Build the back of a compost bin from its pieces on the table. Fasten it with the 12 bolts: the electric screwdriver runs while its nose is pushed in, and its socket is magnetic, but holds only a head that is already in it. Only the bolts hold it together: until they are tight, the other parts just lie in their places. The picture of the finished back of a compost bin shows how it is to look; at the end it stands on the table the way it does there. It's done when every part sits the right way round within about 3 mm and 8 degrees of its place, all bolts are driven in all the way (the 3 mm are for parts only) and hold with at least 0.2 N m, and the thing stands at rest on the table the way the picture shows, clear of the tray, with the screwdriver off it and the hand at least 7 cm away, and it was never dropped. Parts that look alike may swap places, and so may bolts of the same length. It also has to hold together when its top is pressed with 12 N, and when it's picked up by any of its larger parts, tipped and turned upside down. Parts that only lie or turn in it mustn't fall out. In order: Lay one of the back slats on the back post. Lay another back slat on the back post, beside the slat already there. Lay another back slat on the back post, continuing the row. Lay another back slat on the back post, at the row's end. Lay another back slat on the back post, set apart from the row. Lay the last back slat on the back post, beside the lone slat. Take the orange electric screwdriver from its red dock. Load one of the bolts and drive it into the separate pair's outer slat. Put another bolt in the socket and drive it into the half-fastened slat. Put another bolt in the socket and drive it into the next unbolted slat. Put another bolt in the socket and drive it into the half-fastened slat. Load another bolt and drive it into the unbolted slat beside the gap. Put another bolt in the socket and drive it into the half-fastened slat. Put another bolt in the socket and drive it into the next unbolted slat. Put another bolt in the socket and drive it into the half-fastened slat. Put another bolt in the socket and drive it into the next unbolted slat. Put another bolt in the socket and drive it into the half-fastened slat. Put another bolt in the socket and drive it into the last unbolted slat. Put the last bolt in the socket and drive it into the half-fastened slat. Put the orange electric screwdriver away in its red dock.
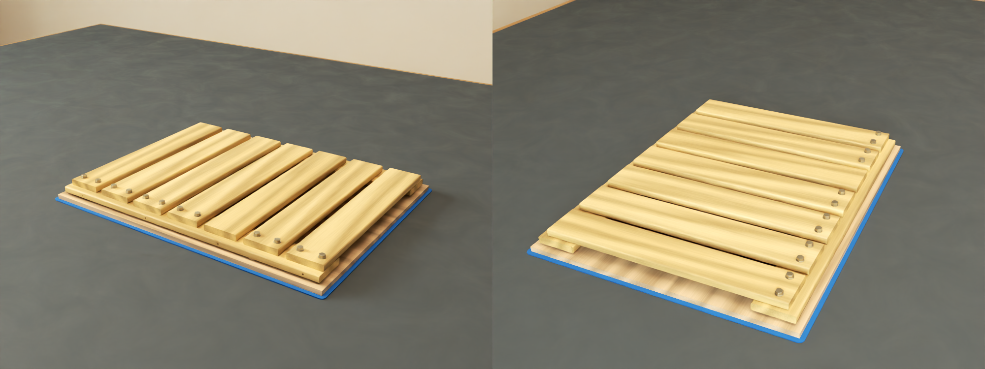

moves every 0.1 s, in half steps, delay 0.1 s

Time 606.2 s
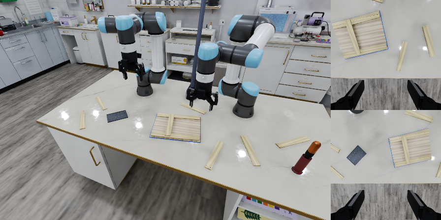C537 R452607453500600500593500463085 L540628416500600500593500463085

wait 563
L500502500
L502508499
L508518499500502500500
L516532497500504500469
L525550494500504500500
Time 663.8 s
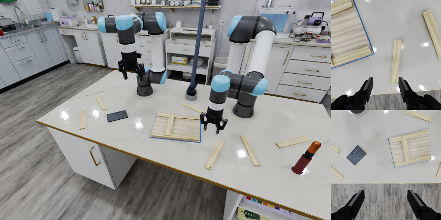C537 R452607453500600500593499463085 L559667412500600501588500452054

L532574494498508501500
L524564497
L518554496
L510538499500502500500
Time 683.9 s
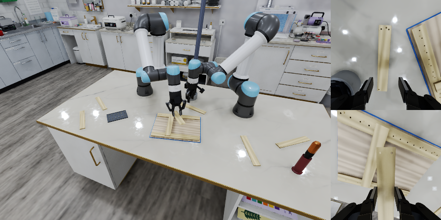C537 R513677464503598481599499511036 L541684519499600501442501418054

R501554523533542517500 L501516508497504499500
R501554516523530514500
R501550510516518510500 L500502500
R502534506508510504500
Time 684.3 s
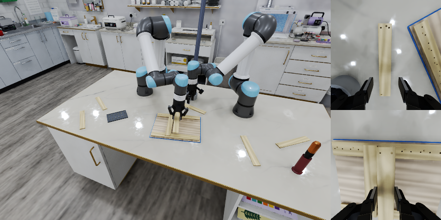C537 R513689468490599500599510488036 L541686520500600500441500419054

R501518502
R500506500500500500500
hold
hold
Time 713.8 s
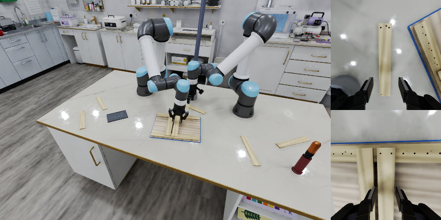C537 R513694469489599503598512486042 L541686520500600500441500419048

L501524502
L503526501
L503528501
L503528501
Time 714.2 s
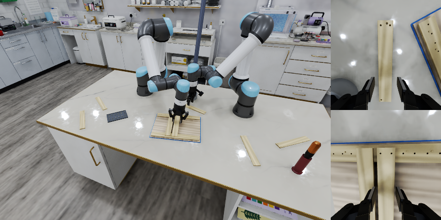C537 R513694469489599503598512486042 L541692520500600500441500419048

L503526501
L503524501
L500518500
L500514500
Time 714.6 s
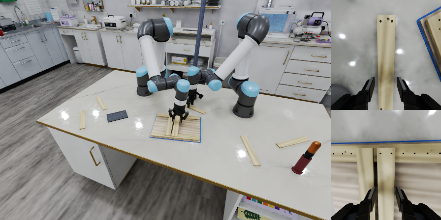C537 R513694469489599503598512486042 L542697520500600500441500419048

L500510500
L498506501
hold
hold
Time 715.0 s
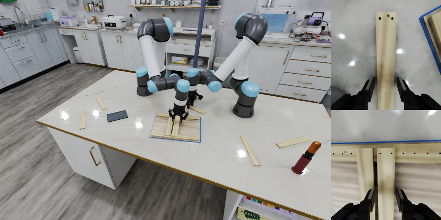C537 R513694469489599503598512486042 L541699520500600500441500419048

hold
L500502500500500500485
hold
L500500500
hold
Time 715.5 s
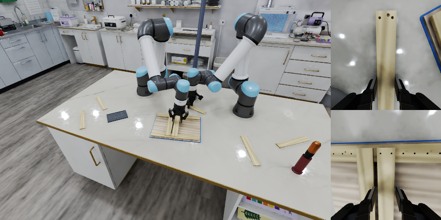C537 R513694469489599503598512486042 L541699520500600500441500419036

hold
L500500500500500500496
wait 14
R500498500 L500498500
R500494500 L500494500
R500484500 L498486501
R500468500 L497470499
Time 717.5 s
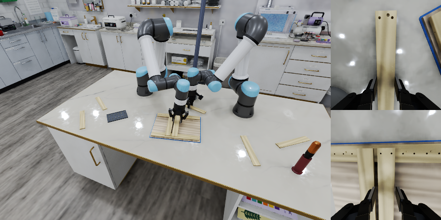C537 R513692469489599503598512486042 L541697520500600500441500419036

R501456497497502499500 L501456496
R503452495492508496500 L506452492505496503500
R502452493487514492500 L513456481510490505500
R503454489478524484500 L520466464517484507500
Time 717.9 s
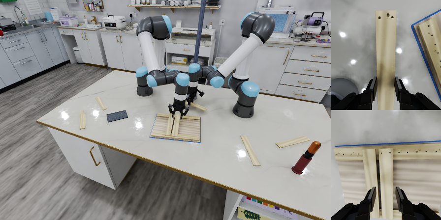C537 R513682468492600498598507479042 L542688518497600504444502417036

R505448484469534476512 L527468445526478510500
R505440484464542467500 L533468426536470514500
R504432480460546460500 L532466416542464514500
R503426478460548452500 L526464412550462511500
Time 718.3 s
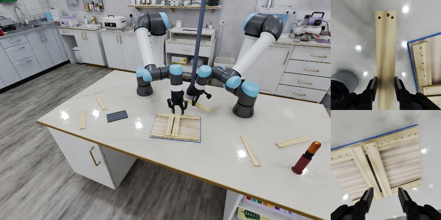C537 R515669464510595471585476453054 L549680503483595527462519410036

R503426478462548447500 L519462414553464508500
R505422477465546442500 L512458414554466506500
R505422477468542439500 L505456417556468503500
R505424477471536436500 L497456417559470500500
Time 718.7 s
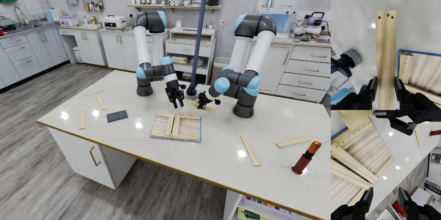C537 R515652460531574441546434441054 L552671485466576555483553417036

R508428479473532435500 L489458420562474497500
R507434481476526438500 L479460421564478496500
R505442484480520443500 L469460422566480496500
R505456488486512456500 L462460426566482496500
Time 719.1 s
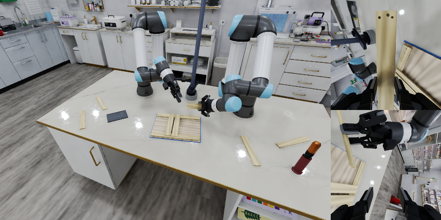C537 R516637456545545423499414449054 L548662467455547576499585447036

R503472491490506470500 L457460430567486493500
R502486493493504483500 L449460432569490493500
R503496495496502493500 L439460433569494493500
R501500497 L428460433569498493500
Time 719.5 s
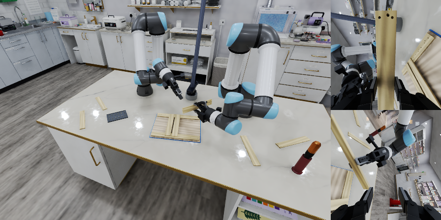C537 R517632455547534419484413454054 L537652452449511585508599492036

L425462436567502493500
L427466443563504494500
L433472454555504495500
L445482467543504497500
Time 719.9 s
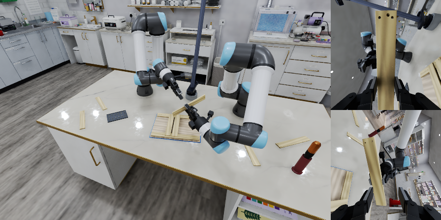C537 R517632455548534419484413454054 L522644439451478584515593533036

L464490480529504499500
L480496490519502500500
L491500497
L494502502
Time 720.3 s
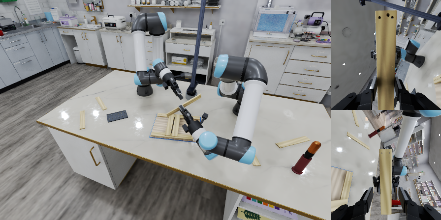C537 R517633455548534419484413454054 L517642436452466581516587546036

hold
hold
hold
hold
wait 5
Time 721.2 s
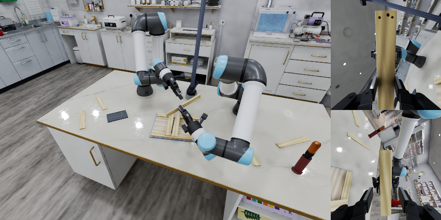C537 R517633455548534419484413454054 L517642436452466581516587546036

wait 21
R501500497500500500494
R504504492
R508506487
R511508482
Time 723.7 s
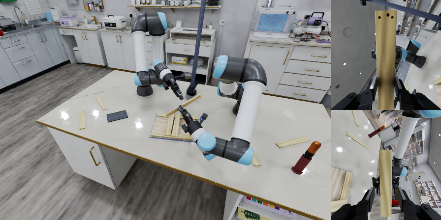C537 R518633453548534419484413454048 L517642436452466581516587546036

R513508481497500499500
R513510481
R510510480497500499500
R511508482
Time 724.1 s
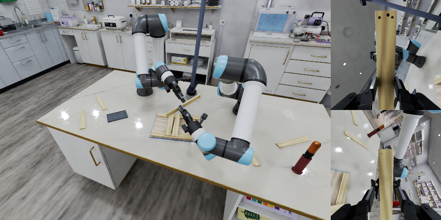C537 R521635449548532418483412455048 L517642436452466581516587546036

R512508484
R510506484498500501500
R508506485
R507504489
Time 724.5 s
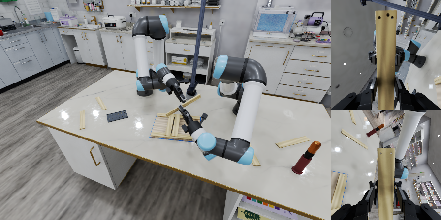C537 R523637445548532418483412456048 L517642436452466581516587546036

R504502492
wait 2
R500500500
R499500498
R501500497
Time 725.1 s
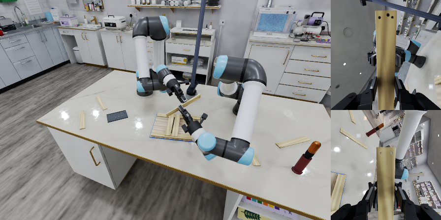C537 R523637444548532418483412456048 L517642436452466581516587546036

hold
hold
R500500500500500500485
hold
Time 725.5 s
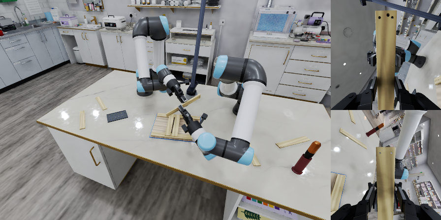C537 R523637444548532418483412456048 L517642436452466581516587546036

hold
R500500500
hold
R500500500500500500496
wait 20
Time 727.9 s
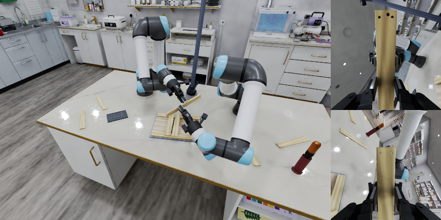C537 R523637444548532418483412456036 L517642436452466581516587546036

hold
hold
L500500500500500500518
hold
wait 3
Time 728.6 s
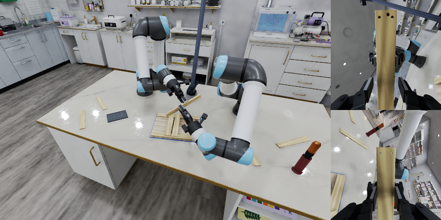C537 R523637444548532418483412456036 L517642436452466581516587546054

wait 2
L501502497
L504504492
R497498505 L512508479
R495496510 L519514467
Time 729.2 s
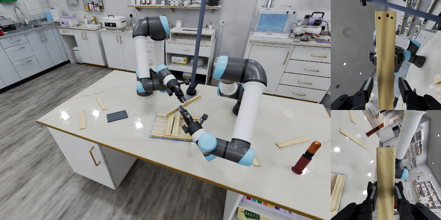C537 R523637445548532418483412456036 L518643434452466581516587546054

R491496518 L527520460499502496500
R487496525501500504500 L535524459496502493500
R489504525504498511500 L545522469488502487500
R495518518507494523500 L556524478481502479500
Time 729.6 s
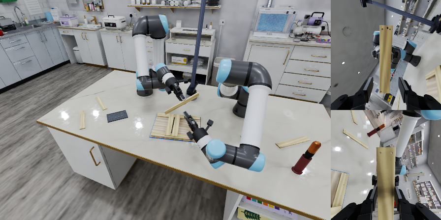C537 R521637449547534419487412455036 L526648426451472583521588542054

R500536515512490538500 L570524488471502469500
R505552517516484551500 L582530495464502461500
R507562521521478560500 L589532497461500456500
R506568525526472567500 L597536496458500453500
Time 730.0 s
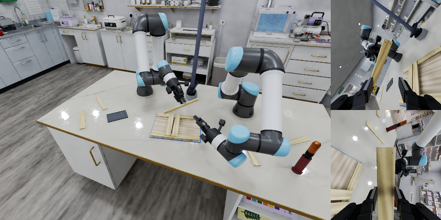C537 R522648453540558429524419447036 L543655424449504586545586523054

R505570530529466566500 L597536496455498451500
R505572530533462565500 L600536497455496451500
R505572530536458560500 L600536498453492452500
R504572532539454557500 L601536495453492452500
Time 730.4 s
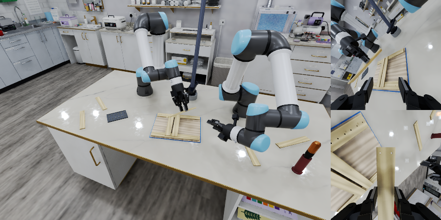C537 R523664459521587455571455446036 L565663423454546576572570501054

R503572530542452552500 L602534491453490452500
R504568526542452545500 L599536489454488454500
R503564524539456536500 L600534491452486456500
R503560522534462529500 L600534491451486457500
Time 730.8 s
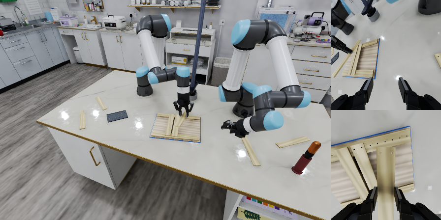C537 R524679465499599487595497470036 L587671421469580551591541492054

R501556516527474519500 L599534489451484459500
R501552510518484511500 L598532490452484461500
R500540506510490505500 L590530492456486466500
R501520502 L576528495462488472500
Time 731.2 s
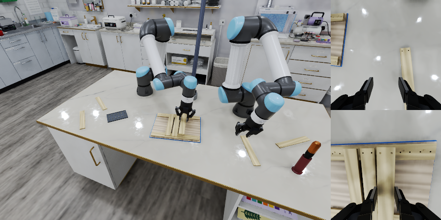C537 R524690467490599502598511485036 L608678419488598518599513495054

R500506500 L558534498470490478500
R500502500 L537536499478494484500
L521528500489498491500
L509516501494500495500
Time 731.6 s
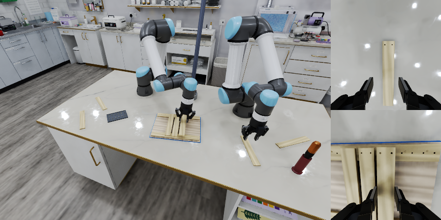C537 R524691467490599501598510486036 L617685418498600501600502500054

L503508501
hold
hold
hold
hold
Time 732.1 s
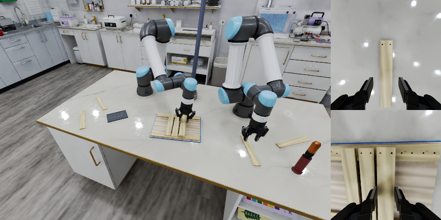C537 R524691467490599501598510486036 L618686418500600500600500499054

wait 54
R500502500
R501506502
R501508502502500499500
R500510500
R500510500502500499500
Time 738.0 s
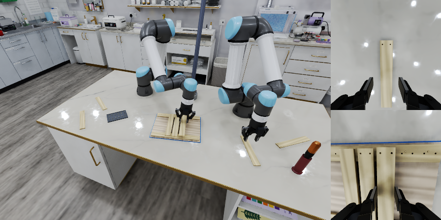C537 R524692467490599502598510486036 L618686418500600500600500499054

R500508500
R500506500
R500504500
R500502500
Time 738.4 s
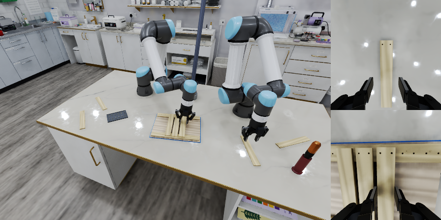C537 R524694467490599503598510486036 L618686418500600500600500499054

hold
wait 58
R500502500500500500515
R500502500500500500506
hold
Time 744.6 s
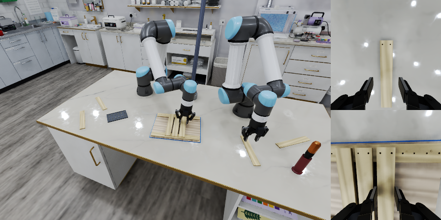C537 R524694467490599503598510486049 L618686418500600500600500499054

hold
hold
hold
hold
R500496500
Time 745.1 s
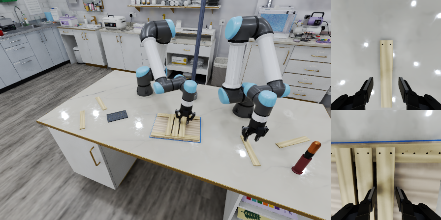C537 R524694467490599503598510486042 L618686418500600500600500499054

R498494501
hold
hold
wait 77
R500498500 L499502498500500500494
